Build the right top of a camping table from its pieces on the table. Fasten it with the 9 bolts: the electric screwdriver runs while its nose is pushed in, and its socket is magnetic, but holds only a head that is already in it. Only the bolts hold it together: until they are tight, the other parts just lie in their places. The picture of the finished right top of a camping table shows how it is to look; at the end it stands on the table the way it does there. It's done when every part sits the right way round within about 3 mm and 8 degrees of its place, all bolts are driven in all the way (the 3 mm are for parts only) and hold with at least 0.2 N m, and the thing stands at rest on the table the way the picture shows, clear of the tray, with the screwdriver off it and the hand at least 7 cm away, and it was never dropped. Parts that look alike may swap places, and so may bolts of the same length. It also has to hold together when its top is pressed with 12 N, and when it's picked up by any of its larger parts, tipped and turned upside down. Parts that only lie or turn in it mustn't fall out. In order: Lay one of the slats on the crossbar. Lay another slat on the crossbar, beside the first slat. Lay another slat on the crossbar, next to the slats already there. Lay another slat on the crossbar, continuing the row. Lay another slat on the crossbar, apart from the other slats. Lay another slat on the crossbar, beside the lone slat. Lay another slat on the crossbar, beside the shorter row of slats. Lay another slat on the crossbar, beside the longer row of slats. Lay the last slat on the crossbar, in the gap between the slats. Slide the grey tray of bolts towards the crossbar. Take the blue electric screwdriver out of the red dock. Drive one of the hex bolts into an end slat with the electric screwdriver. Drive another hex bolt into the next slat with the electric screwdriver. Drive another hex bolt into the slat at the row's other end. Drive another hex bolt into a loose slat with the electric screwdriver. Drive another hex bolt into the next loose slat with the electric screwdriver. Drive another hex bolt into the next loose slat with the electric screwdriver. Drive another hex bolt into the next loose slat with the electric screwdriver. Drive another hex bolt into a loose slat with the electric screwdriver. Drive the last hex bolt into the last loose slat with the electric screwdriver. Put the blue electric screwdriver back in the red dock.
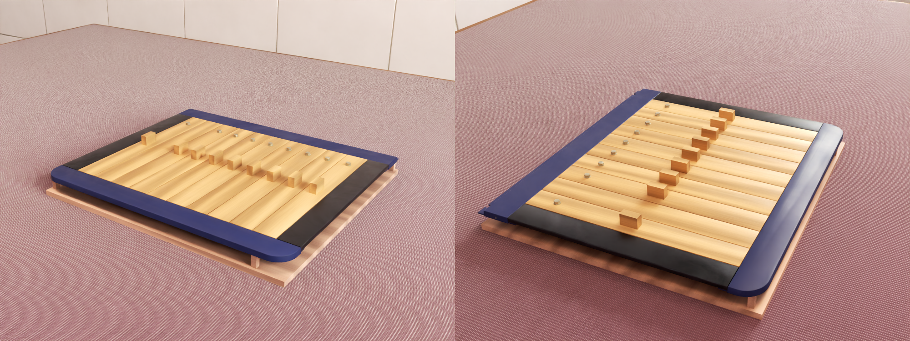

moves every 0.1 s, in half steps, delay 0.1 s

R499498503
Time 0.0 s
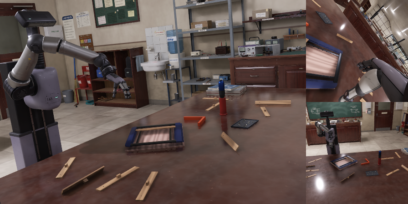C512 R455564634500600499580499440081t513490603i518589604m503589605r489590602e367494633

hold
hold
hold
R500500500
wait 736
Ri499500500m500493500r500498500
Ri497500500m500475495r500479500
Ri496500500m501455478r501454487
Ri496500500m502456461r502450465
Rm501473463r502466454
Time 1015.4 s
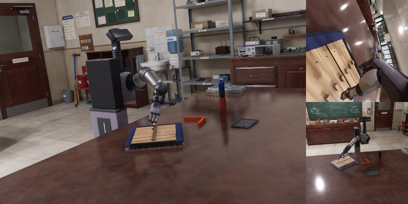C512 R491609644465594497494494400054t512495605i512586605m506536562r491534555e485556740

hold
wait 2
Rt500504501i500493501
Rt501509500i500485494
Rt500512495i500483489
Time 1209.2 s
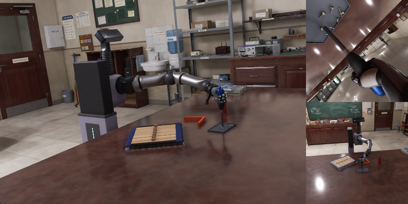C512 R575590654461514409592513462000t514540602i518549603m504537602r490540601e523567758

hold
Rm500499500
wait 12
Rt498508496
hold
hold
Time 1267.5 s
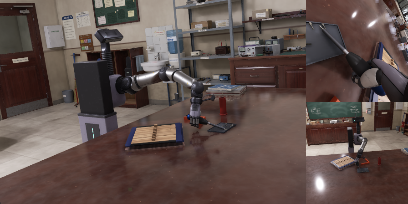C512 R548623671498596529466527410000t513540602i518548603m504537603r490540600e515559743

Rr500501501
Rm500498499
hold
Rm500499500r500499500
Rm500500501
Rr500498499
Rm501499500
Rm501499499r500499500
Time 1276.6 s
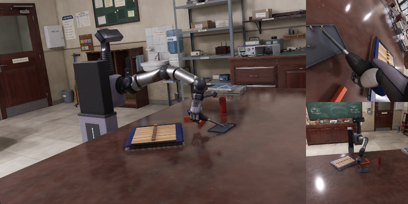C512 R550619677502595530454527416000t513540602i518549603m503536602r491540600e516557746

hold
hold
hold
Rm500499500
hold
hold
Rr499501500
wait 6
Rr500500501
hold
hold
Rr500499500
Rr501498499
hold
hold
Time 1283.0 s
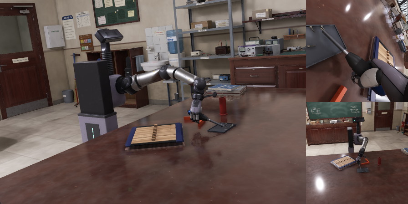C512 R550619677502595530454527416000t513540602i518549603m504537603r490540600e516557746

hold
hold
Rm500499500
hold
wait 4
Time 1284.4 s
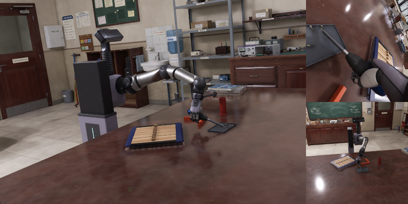C512 R550618677500596529454526415000t513540602i518549603m503536603r490540600e516556747

R452410553497488534500
R444396558495486540500
R437392559497484543500
R432390554497482546500
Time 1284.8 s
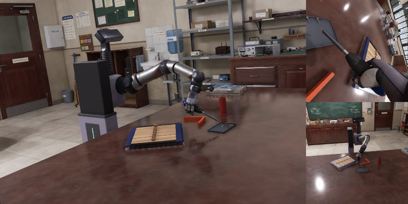C512 R543606684484595528455518412000t513540602i518549603m503536603r490540600e518548757

R430394547497480546500
R434400538497478546500
R442408527498476545500
R452416516498474545500
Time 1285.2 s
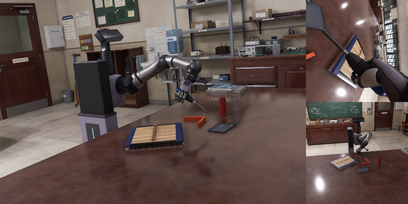C512 R532590692459588523462506408000t513540602i518549603m503536603r490540600e517542769

R463424508500474544500
R472436500502472543500
R479446491502472543500
R484456484503470542500
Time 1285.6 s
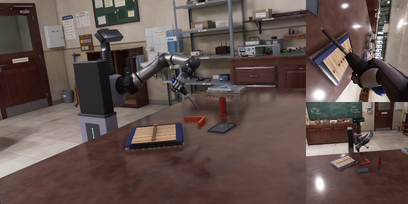C512 R525577693436575514476498403000t513540602i518549603m503536603r490540600e517541775

R485464479505470541500
R485472474507470540500
R482480469508472542500
R475490466510472541500
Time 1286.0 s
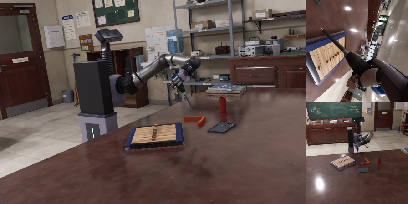C512 R522571690418558504493497400000t513540602i518549603m503536603r490540600e518542776

R463504464511474540500
R444518468514474540500
R428532475515478538500
R424546484515484530500
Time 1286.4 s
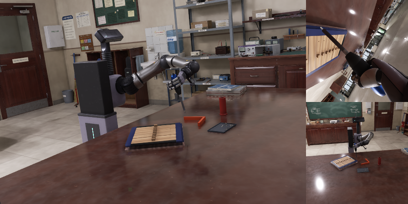C512 R516571684407537494508503400000t513540602i518549603m503536603r490540600e519543776

R434552494513490522500
R455552498
R473542502
hold
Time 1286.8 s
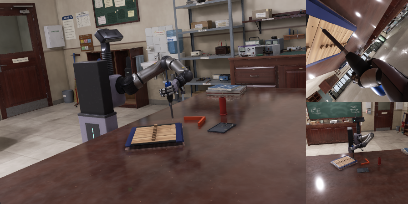C512 R506579682403523489514513402000t513540602i518549603m503536603r490540600e520546777

hold
hold
hold
hold
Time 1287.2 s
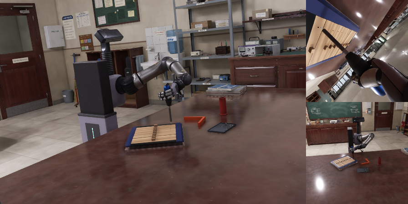C512 R504583682403523489514513402000t513540602i518549603m503536603r490540600e520547778

hold
Rm501498499
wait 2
Rt498509496m500497498
hold
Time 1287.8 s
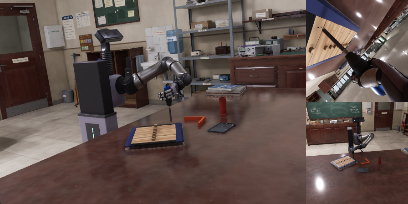C512 R504583682403523489514513402000t514540602i518549603m504536603r490540600e520547777

hold
hold
hold
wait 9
Rm500498499
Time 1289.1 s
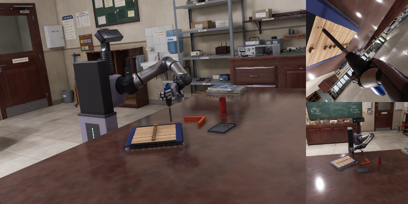C512 R504583682403523489514513402000t514540602i518549603m504536603r490540600e520547777

hold
hold
hold
hold
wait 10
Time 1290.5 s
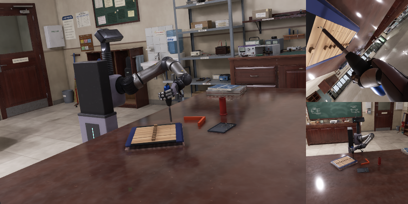C512 R504583682403523489514513402000t514540602i518549603m504536603r490540600e520547777

hold
hold
hold
hold
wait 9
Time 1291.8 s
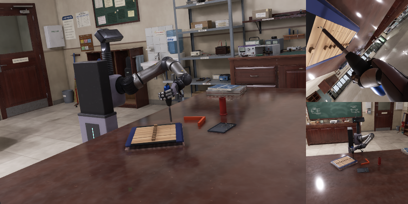C512 R504583682403523489514513402000t514540602i518549603m504536603r490540600e520547777

hold
hold
hold
hold
hold
hold
Rt497508496
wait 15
Rt498508497
hold
hold
hold
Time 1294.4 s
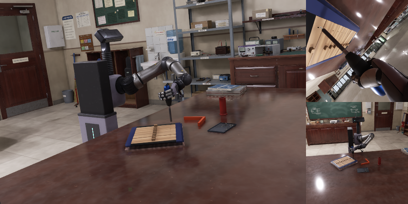C512 R504583682403523489514513402000t513540602i518548603m504536603r490540600e520547777

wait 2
R498500501
R497502502500498500500
R494504501
R492504502
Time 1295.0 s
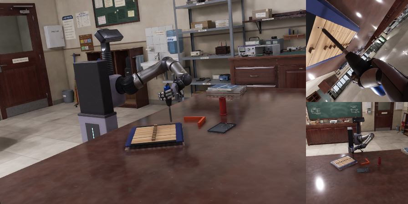C512 R504583682403523489514513402000t513540602i518548603m504536603r490540600e520547777

R493504504500500500500
hold
R499502503
hold
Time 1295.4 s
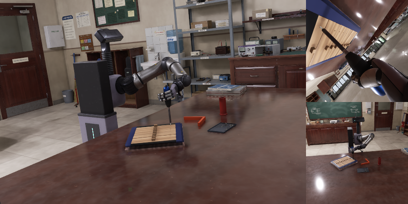C512 R503584682403522489515514402000t513540602i518548603m504536603r490540600e521547778

R501502502
hold
R498500501
R498500501
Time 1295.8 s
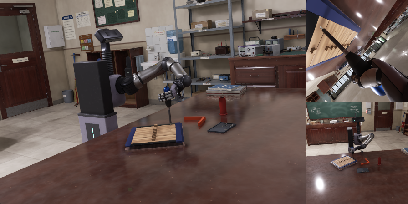C512 R504585682403522489515513402000t513540602i518548603m504536603r490540600e521548778

R498502501
R498498501
hold
hold
hold
R499496503
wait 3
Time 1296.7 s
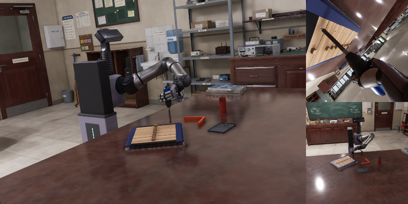C512 R504585682403522489515514402000t513540602i518548603m504536603r490540600e521548778

hold
hold
hold
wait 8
Rr500499499
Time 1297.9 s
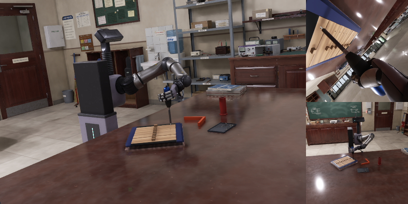C512 R504585682403522489515514402000t513540602i518548603m504536603r490540600e521548778

hold
hold
Rr500501500
Rr500501501
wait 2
Rr500499500
Rr500499499
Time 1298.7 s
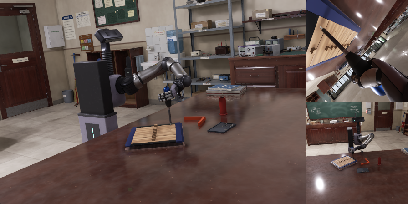C512 R504585682403522489515514402000t513540602i518548603m504536603r490541601e521548778

hold
hold
hold
Rt498509496r500501501
hold
hold
Rr500499500
Rr500499499
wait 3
Rr500501501
hold
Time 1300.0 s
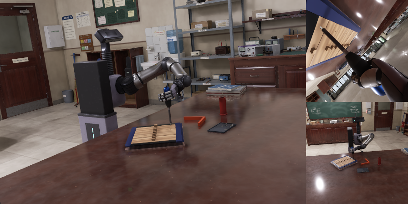C512 R504585682403522489515514402000t514540602i518548603m504536603r490540600e521548778

hold
Rr500499500
Rr500499499
hold
hold
hold
Rr500501500
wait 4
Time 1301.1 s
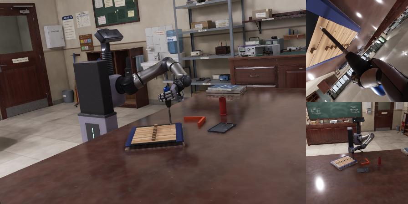C512 R504585682403522489515514402000t514540602i518548603m504536603r490541600e521548778

hold
hold
hold
hold
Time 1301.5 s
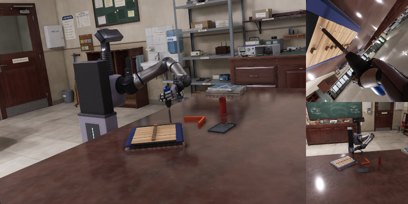C512 R504585682403522489515514402000t514540602i518548603m504536603r490541600e521548778

hold
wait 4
R498494501r500501501
R498492501
R497492499
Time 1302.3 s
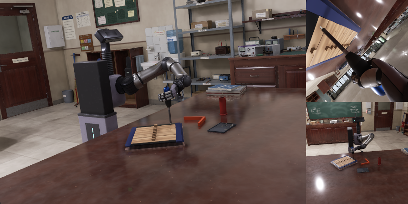C512 R504584682403522489515514402000t514540602i518548603m504536603r490541600e521548778

R496494500r500499500
hold
hold
R498498501r500499499
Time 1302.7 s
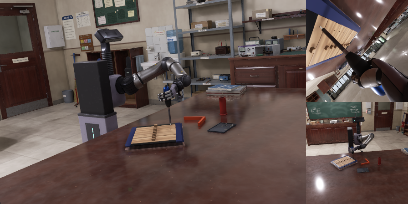C512 R503584681403522489515514402000t514540602i518548603m504536603r490541601e521547778

hold
R499500503r500499500
Rr500501500
hold
R499500503r500499500
R498500501r500500501
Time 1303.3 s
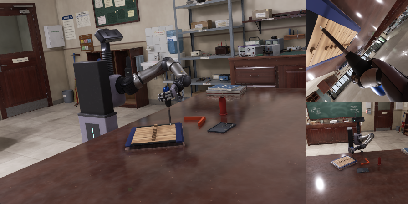C512 R503584682403522489515514402000t514540602i518548603m504536603r490541600e521548778

R497502502
Rr500499500
R497502502
R498496501
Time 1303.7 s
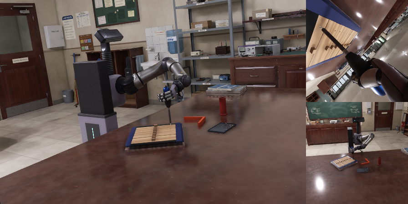C512 R503585682403522489515513402000t513540602i518548603m504536603r490541601e521548778

R500496500
hold
hold
hold
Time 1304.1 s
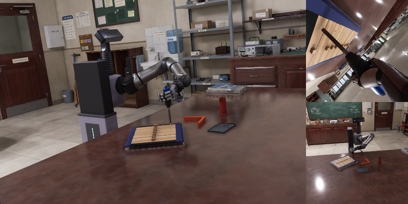C512 R503585681403522489515514402000t513540602i518548603m504536603r490540601e521548777

hold
hold
hold
Rr500499499
hold
hold
hold
Rr500501501
hold
hold
Rr500499500
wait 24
Rr500499499
hold
hold
hold
hold
hold
hold
hold
hold
Rt497508496
hold
hold
Rt497508497
hold
hold
hold
Rt497509496
hold
hold
hold
hold
R497494502
R497492502
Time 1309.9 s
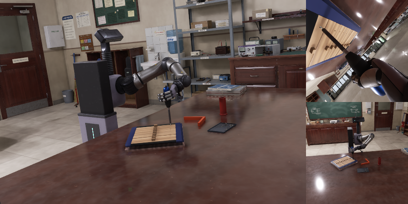C512 R503585681403522489515514402000t513540602i518548603m504536603r490539600e521548777

hold
hold
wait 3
R498500501
hold
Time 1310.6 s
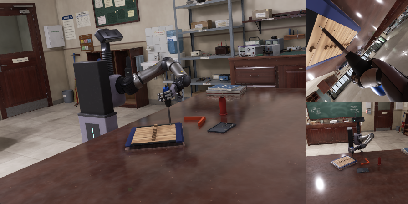C512 R503584681403522489515514402000t513540602i518548603m504536603r490539600e521547777

R499502503
hold
R499500503
R499500503
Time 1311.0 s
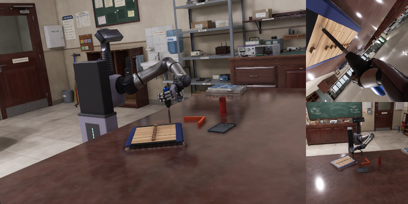C512 R503585681403522489515514402000t513540602i518548603m504536603r490539600e521548777

hold
hold
R498498501r500500501
hold
hold
Rr500501500
hold
hold
Rr501498499
Rm500499499
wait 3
